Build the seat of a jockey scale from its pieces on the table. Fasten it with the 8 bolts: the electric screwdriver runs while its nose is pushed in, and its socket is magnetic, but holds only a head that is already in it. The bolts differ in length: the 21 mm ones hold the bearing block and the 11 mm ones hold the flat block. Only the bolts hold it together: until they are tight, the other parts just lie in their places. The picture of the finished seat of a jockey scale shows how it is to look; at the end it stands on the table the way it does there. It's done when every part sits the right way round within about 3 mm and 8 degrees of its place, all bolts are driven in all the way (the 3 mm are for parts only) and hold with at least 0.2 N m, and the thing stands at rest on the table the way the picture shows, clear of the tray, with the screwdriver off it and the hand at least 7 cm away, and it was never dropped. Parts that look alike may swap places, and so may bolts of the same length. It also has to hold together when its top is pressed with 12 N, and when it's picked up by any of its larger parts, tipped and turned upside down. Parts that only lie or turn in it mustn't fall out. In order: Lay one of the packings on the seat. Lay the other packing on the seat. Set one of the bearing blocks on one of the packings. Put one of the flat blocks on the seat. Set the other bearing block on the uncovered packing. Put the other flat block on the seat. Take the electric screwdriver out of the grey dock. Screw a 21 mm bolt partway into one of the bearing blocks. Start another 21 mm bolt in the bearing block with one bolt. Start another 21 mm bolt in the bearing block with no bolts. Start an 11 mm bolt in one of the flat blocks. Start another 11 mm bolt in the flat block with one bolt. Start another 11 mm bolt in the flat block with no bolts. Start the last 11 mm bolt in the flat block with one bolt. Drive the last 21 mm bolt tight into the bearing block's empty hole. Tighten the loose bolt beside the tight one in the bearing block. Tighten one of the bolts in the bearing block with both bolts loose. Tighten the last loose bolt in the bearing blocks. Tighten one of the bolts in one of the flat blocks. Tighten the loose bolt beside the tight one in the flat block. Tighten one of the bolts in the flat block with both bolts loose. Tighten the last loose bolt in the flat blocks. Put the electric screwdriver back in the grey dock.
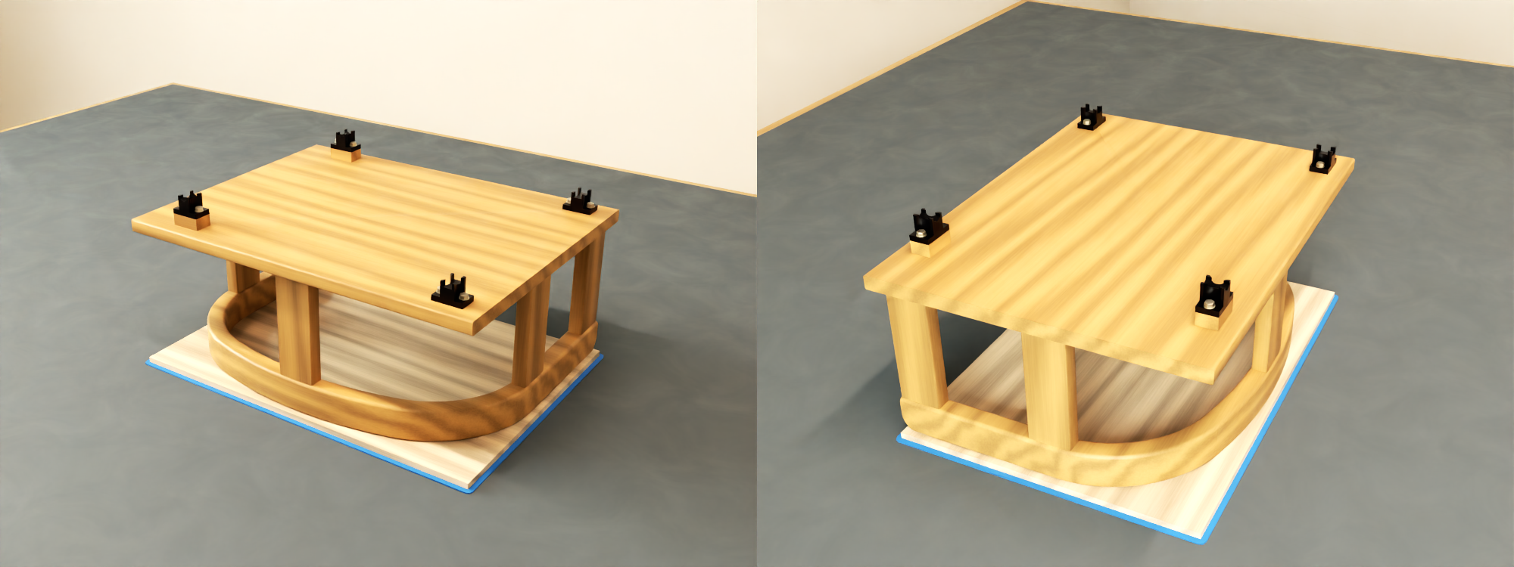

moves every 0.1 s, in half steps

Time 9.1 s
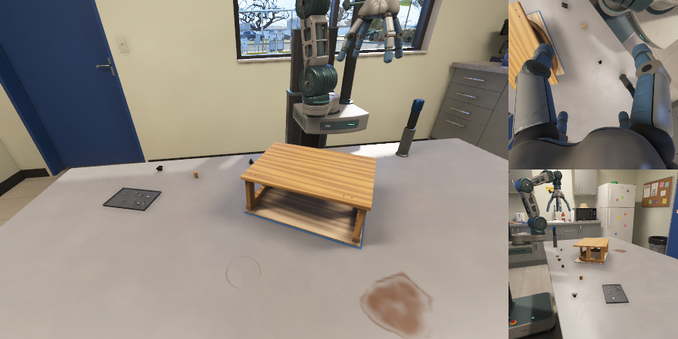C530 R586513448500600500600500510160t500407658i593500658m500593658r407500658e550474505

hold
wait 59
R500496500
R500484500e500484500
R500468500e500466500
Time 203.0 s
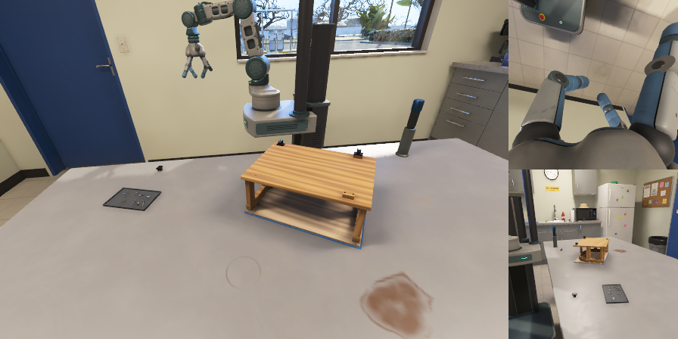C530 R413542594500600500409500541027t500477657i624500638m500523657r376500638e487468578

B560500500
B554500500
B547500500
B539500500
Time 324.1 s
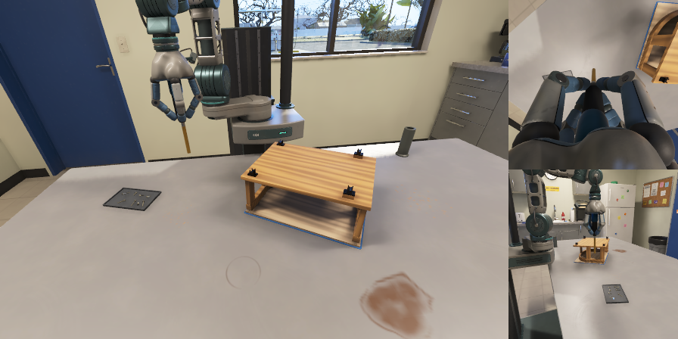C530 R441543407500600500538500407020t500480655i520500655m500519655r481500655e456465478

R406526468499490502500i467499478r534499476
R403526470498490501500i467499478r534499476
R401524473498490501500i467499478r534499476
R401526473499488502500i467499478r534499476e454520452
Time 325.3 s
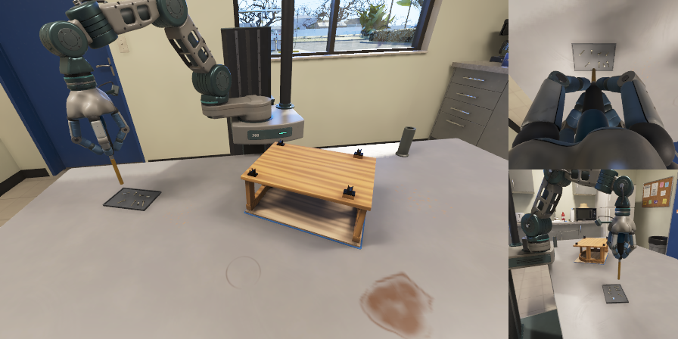C530 R392560394500600500555500416020t500480655i520500655m500519655r481500655e433477451

Ri467499477r534499475
Ri467499477r534499475
Ri467499477r534499475
R500498500i467499477r534499475
Ri467499477r534499475
Ri467499477r534499475
Ri467499477r534499475
Ri467499477r534499475
Ri467499477r534499475
Ri467499477r534499475
Ri467499477r534499475
Ri467499477r534499475
Ri467499477r534499475
Ri467499477r534499475
Ri467499477r534499475
Ri467499477r534499475
Ri467499477r534499475
Ri467499477m501467477r534499475
Ri467499477m501467477r534499475
Ri467499477m501467477r534499475
Ri467499477m501467477r534499475
Ri467499477m501467477r534499475
Ri467499477m501467477r534499475
Ri467499477m501467477r534499475
Ri467499477m501467477r534499475
Ri467499477m501467477r534499475
Ri466499477m501467477r534499475
Ri466499477m501467477r534499475
Ri466499477m501467477r534499475
Ri467499477m501467477r534499475
Ri467499477m501467477r535499475
Ri467499477m501467477r535499475
Ri466499477m501467477r534499475
Ri466499477m501467477r534499475
Ri466499477m501467477r534499475
Ri466499477m501467477r535499475
Ri466499477m501467477r535499475
Ri466499477m501467477r535499475
Ri466499477m501467478r535499475
Ri466499477m501467478r535499475
Ri466499477m501467478r535499475
Ri466499477m501467478r535499475
Ri466499477m501467478r535499475
Ri466499477m501467478r535499475
Ri466499477m501467478r535499475
Ri466499477m501467478r535499475
Ri466499477m501467478r535499475
Ri466499477m501467478r535499475
Ri466499477m501467478r535499475
Ri466499477m501467478r535499475
Ri466499477m501467478r535499475
Ri466499477m501467478r535499475
Ri466499477m501467478r535499475
Ri466499477m501467478r535499475
Ri466499477m501467478r535499475
Rt500520489i466499477m501467478r535499475
Ri466499477m501467478r535499475
Ri466499477m501467478r535499475
Ri466499477m501467478r535499475
Ri466499477m501467478r535499475
Ri466499477m501467478r535499475
Ri466499477m501467478r535499475
Ri466499477m501467478r535499475
Ri466499477m501467478r535499475
Ri466499477m501467478r535499475
Ri466499477m501467478r535499475
Ri466499477m501467478r535499475
Ri466499477m501467478r535499475
R502498499500502500500i466499477m501467478r535499475
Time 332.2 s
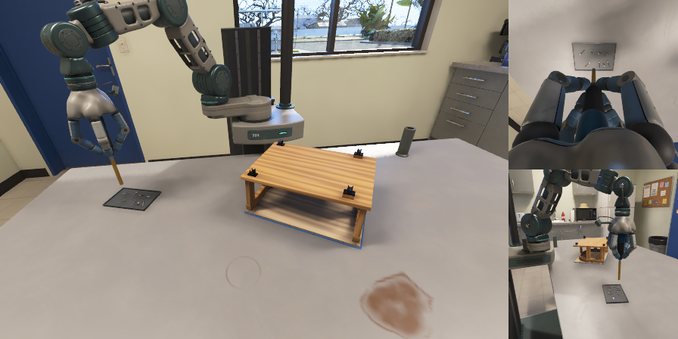C530 R392560394499600500555500416020t500480655i520500655m500519655r481500655e433477451

R502500499500508500500i466499477m501467478r535499475
R504502501500526500500i466499477m501467478r535499475
R509504502500548500500i466499477m501467478r535499475
R513508503500568500500i466499477m501467478r535499475
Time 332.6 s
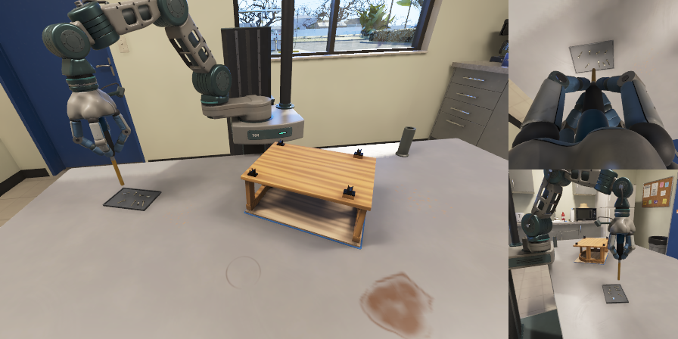C530 R393561394499600500537500407020t500480655i520500655m500519655r481500655e434477451

R515510502500580500500i466499477m501467478r535499475
R513510503500584500500i466499477m501467478r535499475
R515510502500586500500i466499477m501467478r535499475e506498500
R515510502500586500500i466499477m501467478r535499475
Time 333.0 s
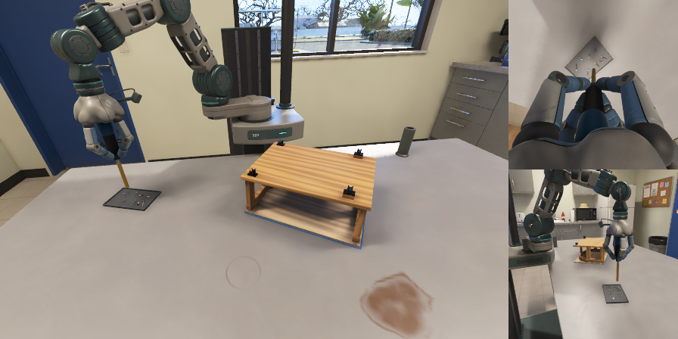C530 R396564395499600500476500403020t500480655i520500655m500519655r481500655e436475450

R514510505500586500500i466499476m501467477r535499474
R513510503500586500500i466499476m501467477r535499474
R513510503499586498500i466499476m501467477r535499474
R513510503500586500500i466499476m501467477r535499474
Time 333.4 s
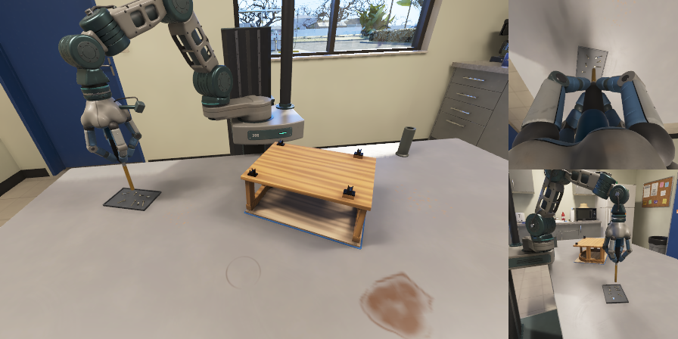C530 R399567395500600500422500437020t500480655i520500655m500519655r481500655e438474449

R513510503500586500500i466499476m501467477r535499474
R513510503500586500500i466499476m501467477r535499474
R511510503500586500500i466499476m502467477r535499474e506496498
R511510503500586500500i466499476m502467477r535499474
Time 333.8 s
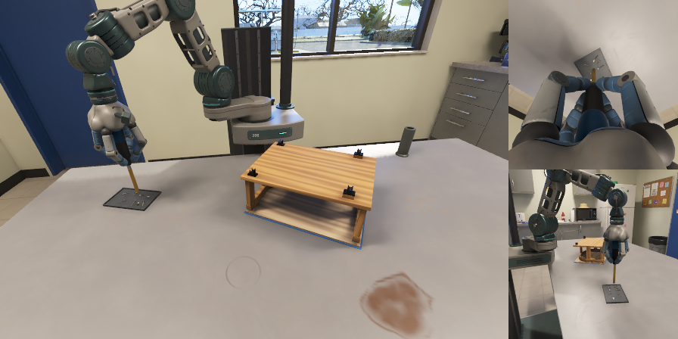C530 R402569396500600501400500498020t500480655i520500655m500519655r481500655e440473448

R511510503500584500500i466499476m502467477r535499474
R511512501500570500500i466499476m502467477r535499474
R509514502498552501500i466499476m502467477r535499474
R505510503500532500500i466499476m502467477r535499474
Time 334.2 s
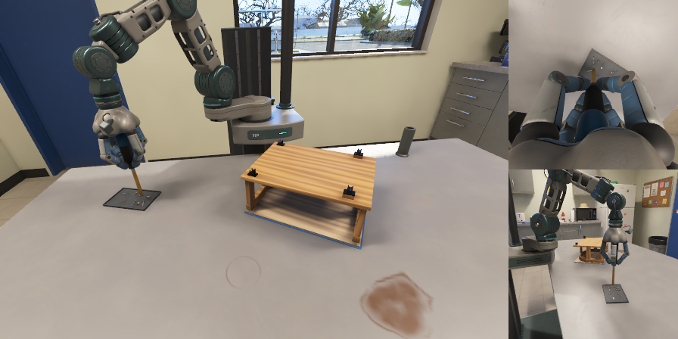C530 R404572396500600500412500548020t500480655i520500655m500519655r481500655e442473447

R502504501500512500500i466499476m502467477r535499474
Ri466499476m502467477r535499474
R500498500500500500500i466499476m502467477r535499474
Ri466499476m502467477r535499474
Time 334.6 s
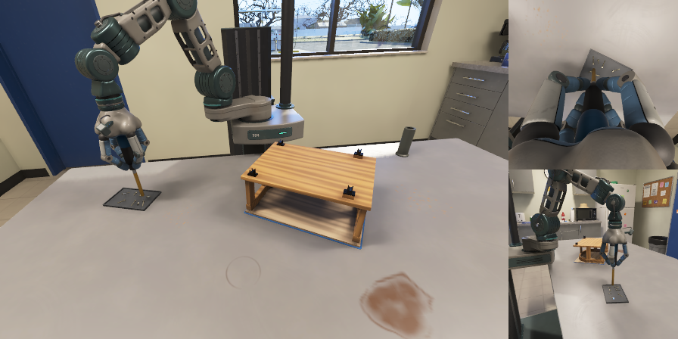C530 R404573396500600500415500553020t500480655i520500655m500519655r481500655e442473447

Ri466499476m502467477r535499474
Ri466499476m502467477r535499474
R501498502i466499476m502467477r535499474
Ri466499476m502467477r535499474
Ri466499476m502467477r535499474
Ri466499476m502467477r535499474
R500498500500502500500i466499476m502467477r535499474
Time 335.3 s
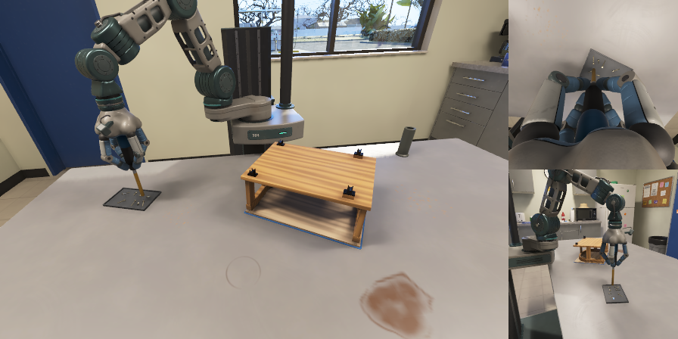C530 R404573396500600500415500553020t500480655i520500655m500519655r481500655e442473447

Ri466498476m502467477r535499474
Ri466498476m502467477r535499474
Ri466498476m502467477r535499474
Ri466498476m502467477r535499474
Ri466498476m502467477r535499474
Ri466498476m502467477r535499474
Ri466498476m502467477r535498474
Ri466498476m502467477r535498474
Ri466498476m502467477r535498474
Ri466498476m502467477r535498474
Ri466498476m502467477r535498474
Ri466498476m502467477r535498474
Ri466498476m502467477r535498474
Ri466498476m502467477r535498474
Ri466498476m502467477r535498474
Ri466498476m502467477r535498474
Ri466498476m502467477r535498474
Ri466498476m502467477r535498474
Ri466498476m502467477r535498474
Ri466498476m502467477r535498474
Ri466498476m502467477r535498474
Ri466498476m502467478r535498474
Ri466498476m502467478r535498474
Ri466498476m502467478r535498474
Ri466498476m502467478r535498474
Ri466498476m502467478r535498474
Ri466498476m502467478r535498474
R501498498i466498476m502467478r535498474
R502500493i466498476m502467478r535498474
R505502488i466498476m502467478r535498474
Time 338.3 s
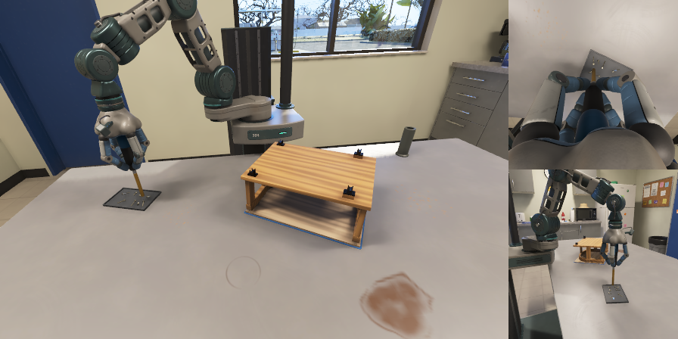C530 R405573396500600500416500554020t500480655i520500655m500519655r481500655e442473446

R505506482i466498476m502467478r535498474
R504506484i466498476m502467478r535498474
R502506493i466498476m502467478r535498474
Ri466498476m502467478r535498474
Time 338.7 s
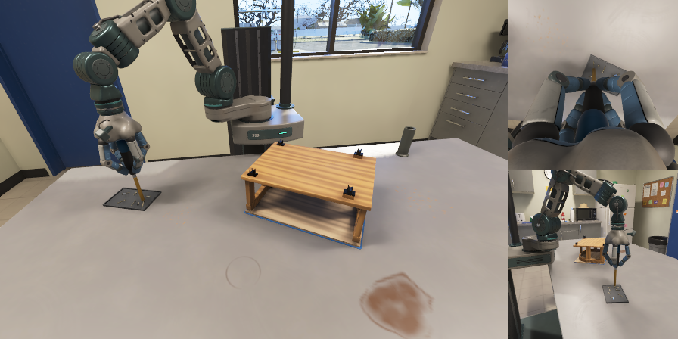C530 R405575393500600500416500554020t500480655i520500655m500519655r481500655e442474444

Ri466498476m502467478r535498474
R500498500i466498476m502467478r535498474
Ri466498476m502467478r535498474
Ri466498476m502467478r535498474
Ri466498476m502467478r535498474
R500500500i466498476m502467478r535498474
R500502500i466498476m502467478r535498474
R500502500t500520490i466498476m502467478r535498474
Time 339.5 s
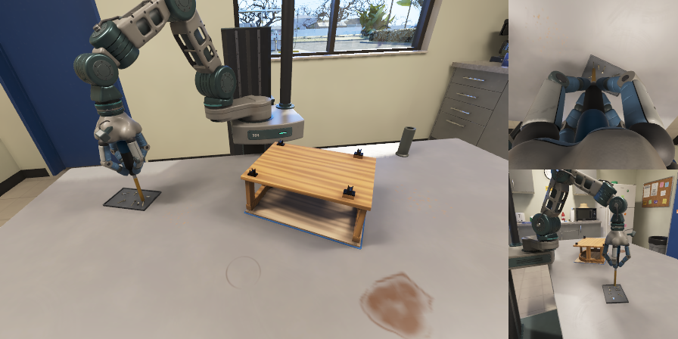C530 R405576393500600500416500554020t500480655i520500655m500519655r481500655e441474443

R500502500i466498476m502467478r535498474
R500502500i466498476m502467478r535498474
R500504500i466498476m502467478r535498474
Ri466498475m502467477r535498474
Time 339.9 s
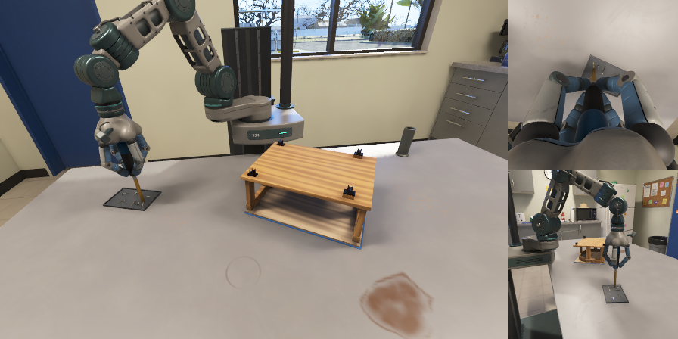C530 R405576393500600500416500554020t500480656i520500655m500519655r481500655e441474443

R502504501i466498476m502467478r535498474
Ri466498476m502467478r535498474
Ri466498476m502467478r535498474
R500502500i466498475m502467477r535498474
Ri466498475m502467477r535498474
Ri466498476m502467478r535498474
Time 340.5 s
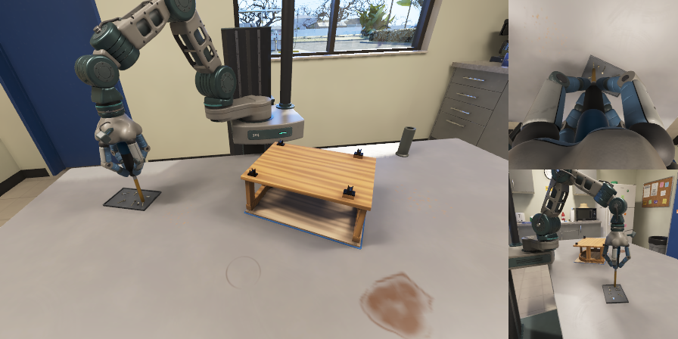C530 R405576393500600500416500554020t500480656i520500655m500519655r481500655e441474443

Ri466498476m502467478r535498474
Ri466498476m502467478r535498474
Ri466498476m502467478r535498474
Ri466498476m502467478r535498474e518496481
